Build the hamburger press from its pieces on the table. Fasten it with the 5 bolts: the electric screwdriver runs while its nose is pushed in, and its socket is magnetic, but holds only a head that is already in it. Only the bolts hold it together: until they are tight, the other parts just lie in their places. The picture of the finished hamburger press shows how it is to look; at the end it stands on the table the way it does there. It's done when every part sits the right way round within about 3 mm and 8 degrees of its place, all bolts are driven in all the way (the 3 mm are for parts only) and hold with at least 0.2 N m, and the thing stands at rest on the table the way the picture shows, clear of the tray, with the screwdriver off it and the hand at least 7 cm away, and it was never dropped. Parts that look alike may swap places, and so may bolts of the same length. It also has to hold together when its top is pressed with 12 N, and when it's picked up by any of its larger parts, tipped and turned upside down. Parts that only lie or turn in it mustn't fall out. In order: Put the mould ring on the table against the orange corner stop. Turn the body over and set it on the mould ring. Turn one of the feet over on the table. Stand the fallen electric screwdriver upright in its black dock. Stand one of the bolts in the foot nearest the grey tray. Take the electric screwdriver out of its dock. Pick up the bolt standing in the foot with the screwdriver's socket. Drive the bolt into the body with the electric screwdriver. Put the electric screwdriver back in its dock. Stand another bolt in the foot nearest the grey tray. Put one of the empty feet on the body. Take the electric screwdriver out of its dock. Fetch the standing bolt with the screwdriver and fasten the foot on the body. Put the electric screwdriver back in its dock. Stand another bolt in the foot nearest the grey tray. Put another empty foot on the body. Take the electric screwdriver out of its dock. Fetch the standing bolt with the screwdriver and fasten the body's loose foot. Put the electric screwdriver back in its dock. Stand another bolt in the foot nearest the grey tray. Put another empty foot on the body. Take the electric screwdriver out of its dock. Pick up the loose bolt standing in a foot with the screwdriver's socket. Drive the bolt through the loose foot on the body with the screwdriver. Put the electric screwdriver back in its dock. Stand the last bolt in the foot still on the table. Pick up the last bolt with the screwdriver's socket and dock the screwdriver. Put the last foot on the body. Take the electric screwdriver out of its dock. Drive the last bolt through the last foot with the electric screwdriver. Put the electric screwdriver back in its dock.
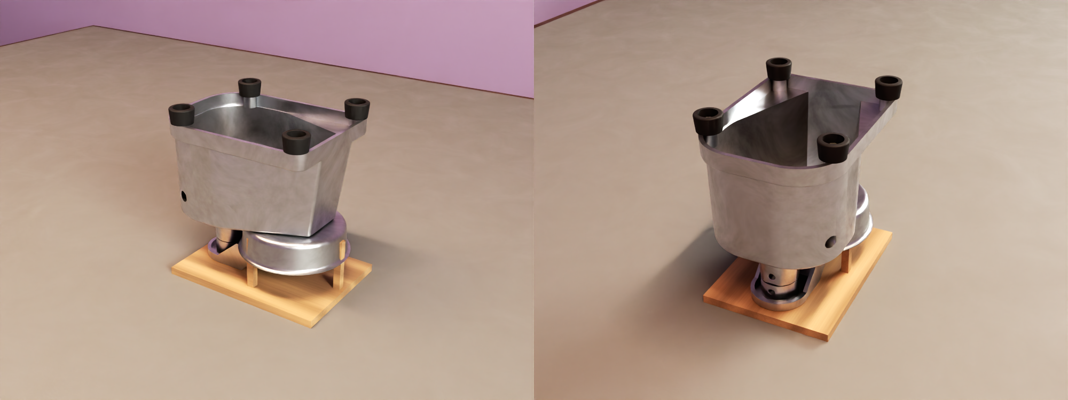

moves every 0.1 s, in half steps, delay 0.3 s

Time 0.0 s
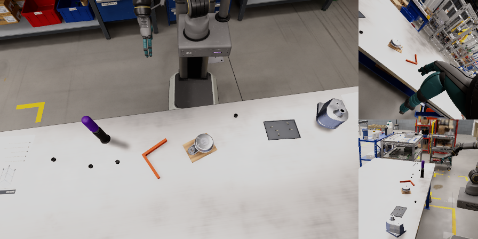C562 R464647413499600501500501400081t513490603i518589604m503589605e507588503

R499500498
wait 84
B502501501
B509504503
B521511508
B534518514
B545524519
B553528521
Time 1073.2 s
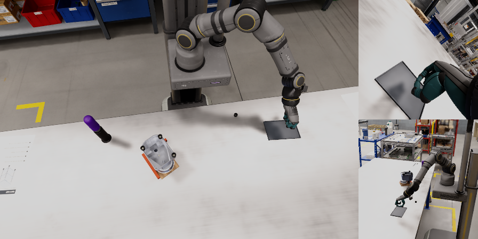C562 R612704348500600501513501401000t515534589i516546591m506537556e554605401

R395498536501548502500
R393500537501548502500
R391502538501548502500
R388506540501548502500
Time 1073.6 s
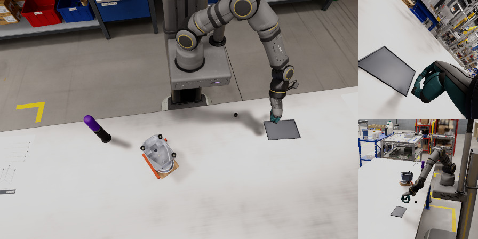C562 R595702354501600500487500401000t515534589i516546591m506537556e550597406

R384510542501548502500e474476507
R389518542501542502500
R397526537500536500500
R419534528500524500500
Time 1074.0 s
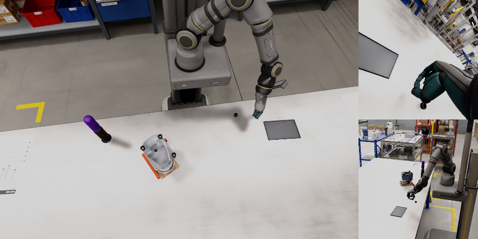C562 R579702360501600501462501407000t515535589i516546591m506537556e546593409

R446540518500514500500
R470532507501506502500
R485520501
hold
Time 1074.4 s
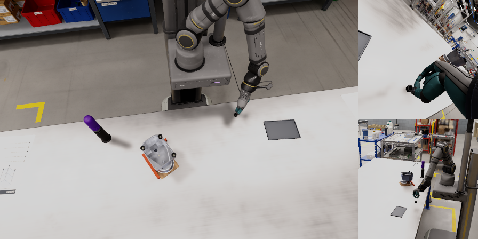C562 R562706367501600500444501417000t515535589i516546591m506537556e544591410

R497502499
hold
hold
hold
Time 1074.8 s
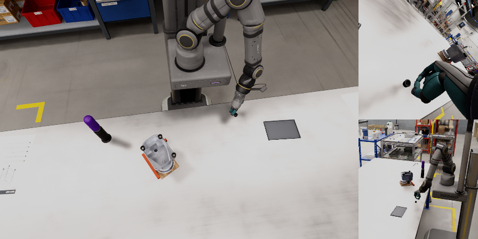C562 R559710368500600501441501419000t515535589i516546591m506537556e546592410

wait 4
R499500498
R502504499
R505508497
R509514495
R511514494
R511514494
R507512496
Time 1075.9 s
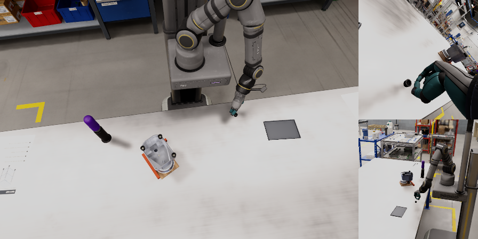C562 R559711368500600501441501419000t515535589i516546591m506537556e547593409

R504510498
hold
hold
hold
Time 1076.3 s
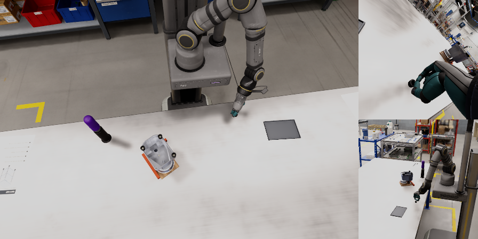C562 R561713367500600501441501419000t515535589i516546591m506537556e549595409

R497500499
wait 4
R496500497
hold
hold
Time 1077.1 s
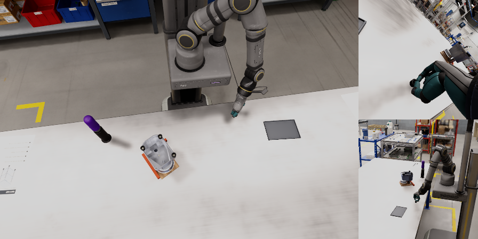C562 R561714367500600501441501419000t515535589i516546591m506537556e550596409

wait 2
R499500498
hold
Rt501501499
Rt500501500i500499500
Rt500501500i500499500
Rt500499500i500501500
Rt500498500i500502500
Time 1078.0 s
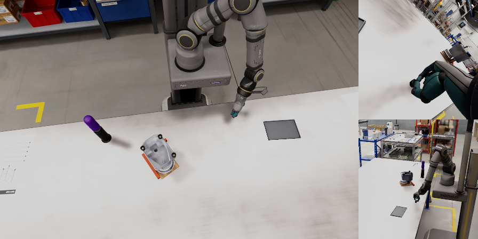C562 R561714367500600501441501419000t515535589i516546591m506537556e550596408

Rt500497500i500503500
Rt499494500i499505500m500500502
Rm500500504
Rt500495501i499503501m500500505
